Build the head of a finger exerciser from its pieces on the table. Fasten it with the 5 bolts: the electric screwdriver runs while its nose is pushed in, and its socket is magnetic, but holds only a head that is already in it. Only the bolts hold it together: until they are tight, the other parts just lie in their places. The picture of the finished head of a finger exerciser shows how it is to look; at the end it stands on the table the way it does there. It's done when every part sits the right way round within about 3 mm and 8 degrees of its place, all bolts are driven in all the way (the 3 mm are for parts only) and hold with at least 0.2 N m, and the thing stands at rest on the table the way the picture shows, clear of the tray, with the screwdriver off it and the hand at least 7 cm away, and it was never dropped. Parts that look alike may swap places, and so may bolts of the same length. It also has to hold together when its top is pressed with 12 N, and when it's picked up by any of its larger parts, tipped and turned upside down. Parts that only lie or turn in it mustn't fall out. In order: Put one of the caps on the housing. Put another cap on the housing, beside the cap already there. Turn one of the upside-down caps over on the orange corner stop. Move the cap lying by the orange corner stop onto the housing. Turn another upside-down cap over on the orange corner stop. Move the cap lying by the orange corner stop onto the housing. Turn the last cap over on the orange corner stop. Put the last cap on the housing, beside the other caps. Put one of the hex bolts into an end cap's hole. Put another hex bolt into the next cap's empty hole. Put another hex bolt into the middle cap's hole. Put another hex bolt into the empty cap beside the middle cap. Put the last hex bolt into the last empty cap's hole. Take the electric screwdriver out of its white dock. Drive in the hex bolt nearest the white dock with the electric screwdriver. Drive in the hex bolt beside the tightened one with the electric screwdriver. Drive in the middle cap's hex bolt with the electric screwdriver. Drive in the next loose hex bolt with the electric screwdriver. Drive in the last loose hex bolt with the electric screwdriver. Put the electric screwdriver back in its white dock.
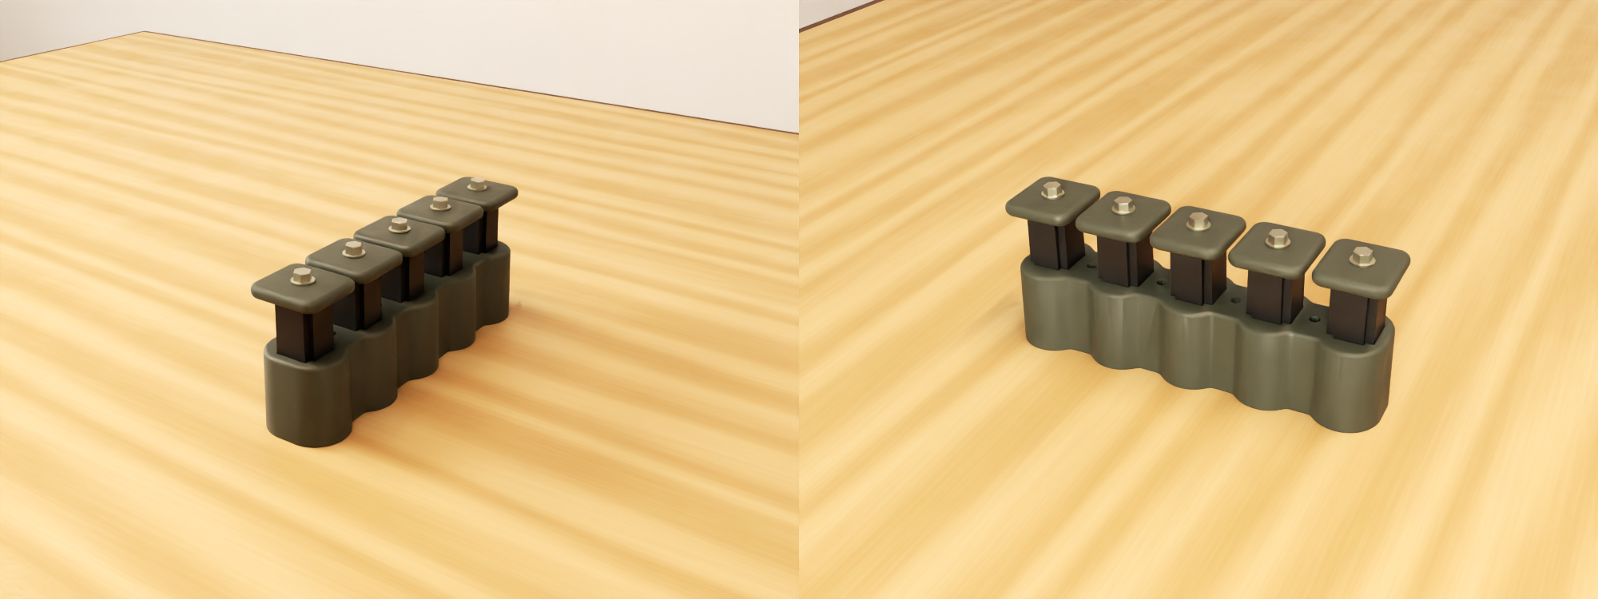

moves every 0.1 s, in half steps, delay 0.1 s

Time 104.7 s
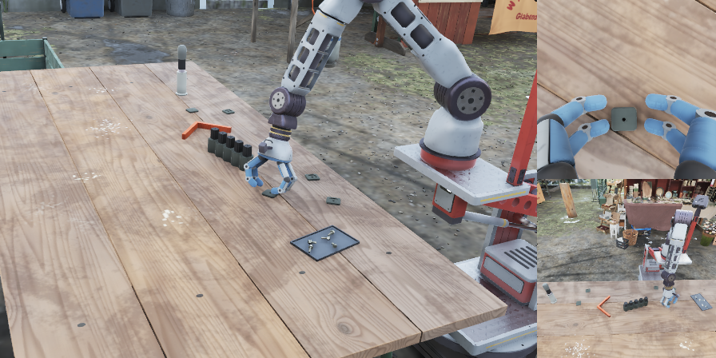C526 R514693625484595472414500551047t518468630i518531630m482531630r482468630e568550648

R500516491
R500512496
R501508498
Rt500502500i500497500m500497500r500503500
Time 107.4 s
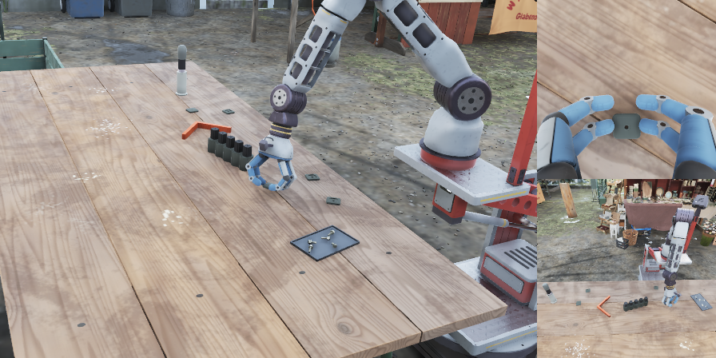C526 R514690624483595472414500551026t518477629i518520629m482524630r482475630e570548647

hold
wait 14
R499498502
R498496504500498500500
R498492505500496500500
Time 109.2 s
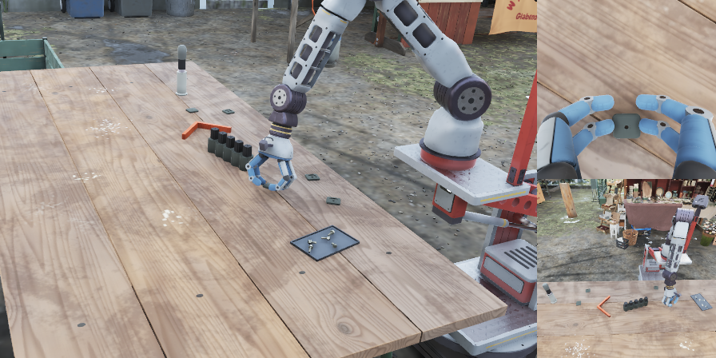C526 R514690624484595472414500551026t518477629i518520629m482524630r482475630e570548647

R497486512501490498500
R494478517501484498500
R491472525501480498500
R489466528503476499500
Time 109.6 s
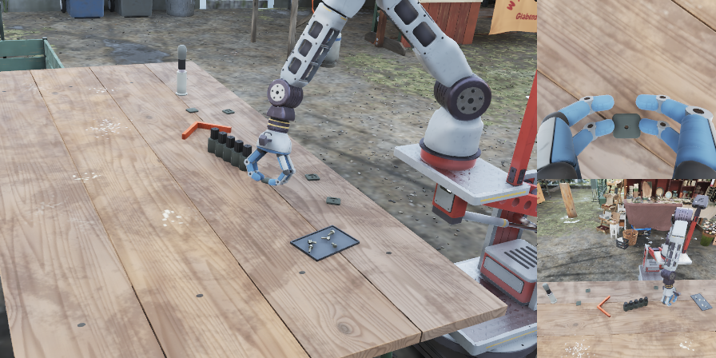C526 R513687626487595471410500543026t518477629i518520629m482524630r482475630e571547649

R489466534503472499500
R488468536503468499500
R486470540503466499500
R486470542503466499500
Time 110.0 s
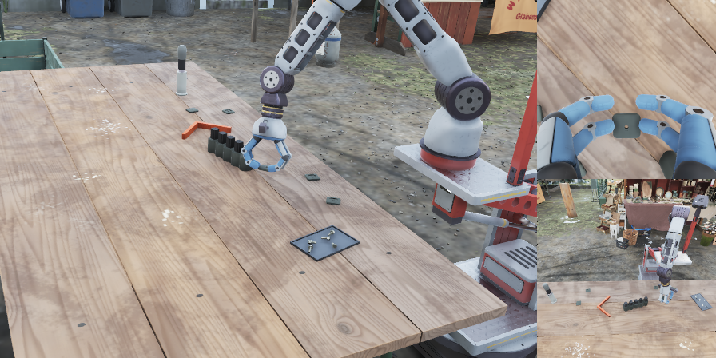C526 R510680634493595471403500524026t518477629i518520629m482524630r482475630e572545653

R485472544503464499500
R484474545504462500500
R482476549504460500500
R480478550504458500500
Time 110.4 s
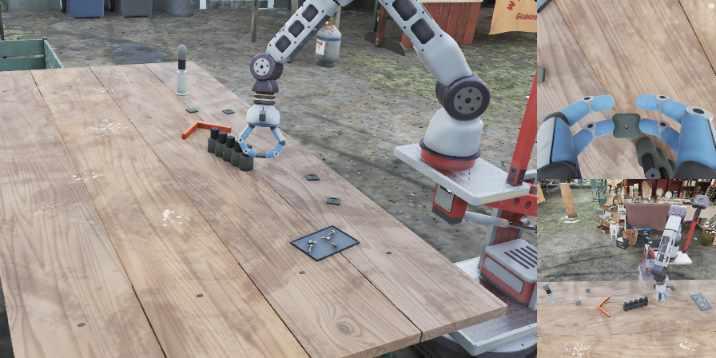C526 R508674643501596472400500498026t518477629i518520629m482524630r482475630e572545658

R479480556504454500500
R479482561506450501500
R479486567505450502500
R476490568505448502500
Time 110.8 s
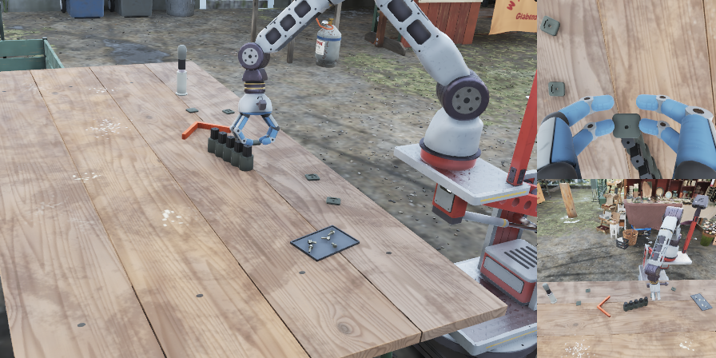C526 R503670656509597478408500461026t518477629i518520629m482524630r482475630e569549664

R478498564504452502500
R479504556504456502500
R485508544504468502500
R489508530504480502500
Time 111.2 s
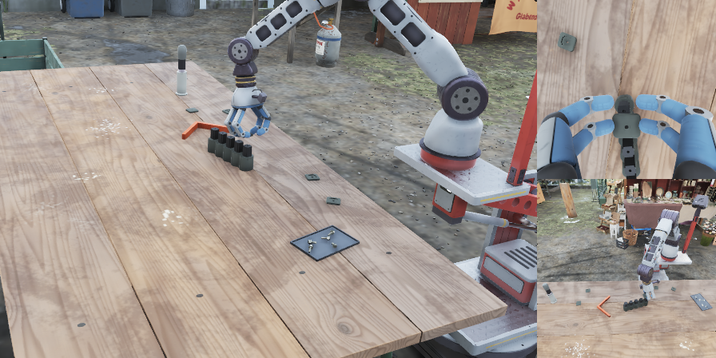C526 R499670667514598483423500437026t518477629i518520629m482524630r482475630e566552667

R496504514502490501500
hold
hold
R498500499
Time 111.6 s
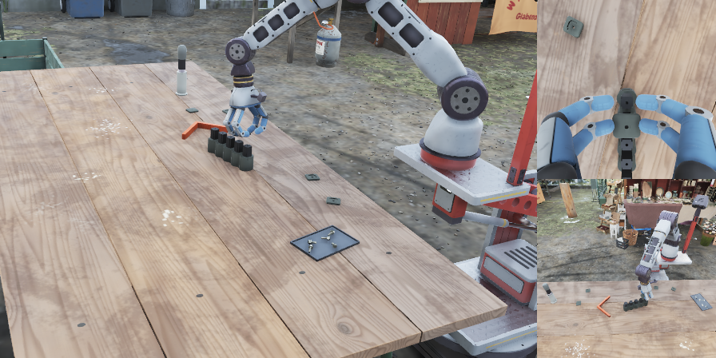C526 R498671670514598485427500432026t518477629i518520629m482524630r482475630e565554668

hold
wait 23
R501500498501500498500
R503502497500500496500
R506506492502500490500
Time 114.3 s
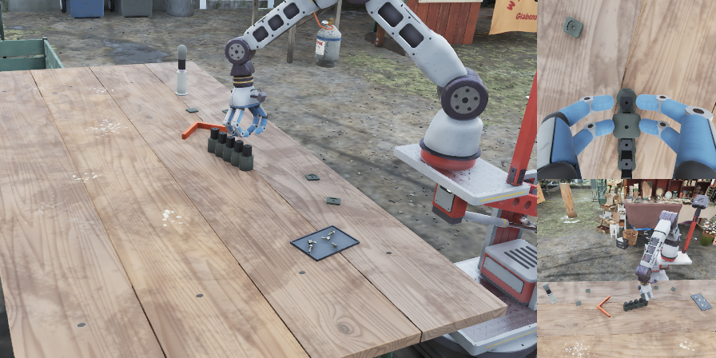C526 R498671670515598485427501432026t518477629i518520629m482524630r482475630e565554668

R508510486503502484500
R509514480504502482500
R510518483504502482500
R507518484505500485500
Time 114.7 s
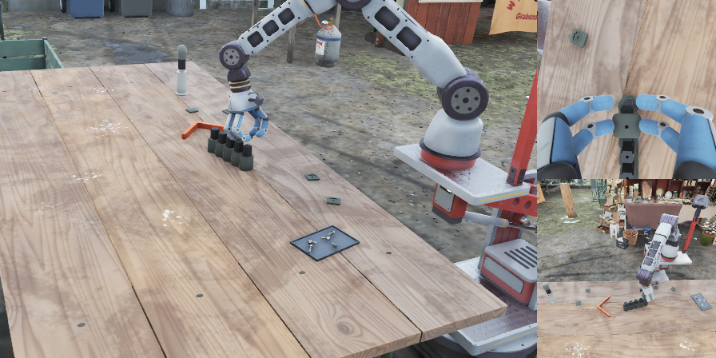C526 R500673666526596487427511433026t518477629i518520629m482524630r482475630e561559666

R505518489503500488500
R502514495
R502510501
R502506501
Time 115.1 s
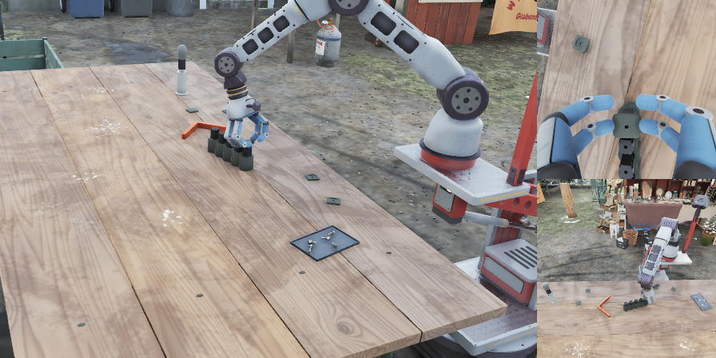C526 R501676665531594488427516433026t518477629i518520629m482524630r482475630e558562665

R503504499t500499500i500502501m500497499r500503499
R504502500t500498501i500504502m500499500r500501500
R504500500i500505502m500500501r500500501
R504500500
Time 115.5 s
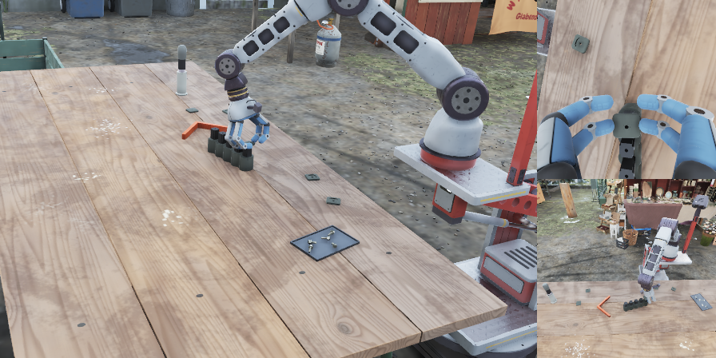C526 R502677665531594488427516433030t518476630i518522630m482524630r482475630e558562665

hold
R503500499499500502500
R503502499499500506500
R504502500499500513500
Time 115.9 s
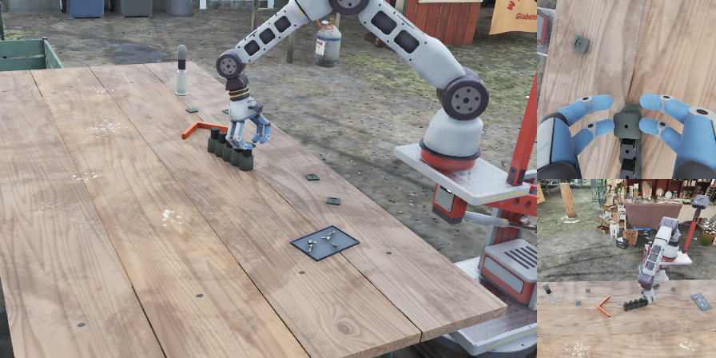C526 R503677665529595488427514433033t518476630i518524631m482525631r482475631e559561665

R502504501498500514500
R502502501501500513500
R502504501502500510500m500500499
R500502500503500508500
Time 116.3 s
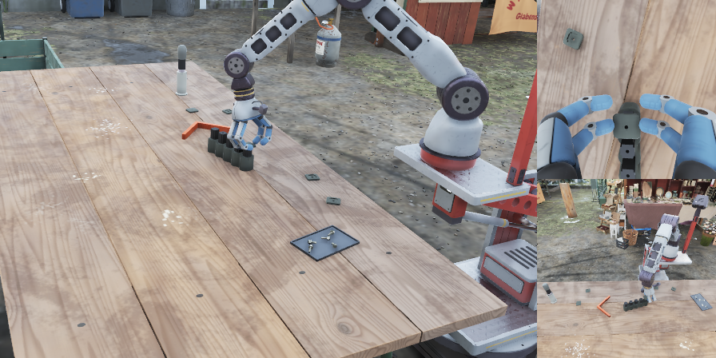C526 R503678665522597488426508433033t518476630i518524631m482525631r482475631e562558665

R500502500500500504500
hold
Rr500500499
hold
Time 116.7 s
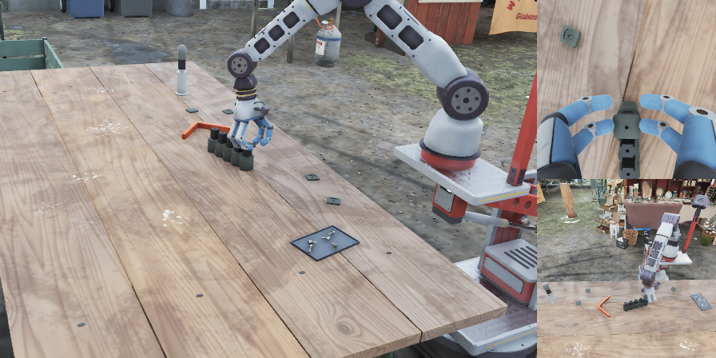C526 R503678665519598488426506433033t518475630i518524631m482525630r482475631e563556665

hold
Rt500497500i500503500m500503500r500497500
Rt500493500i500507500m500507500r500494500
Rr500494500
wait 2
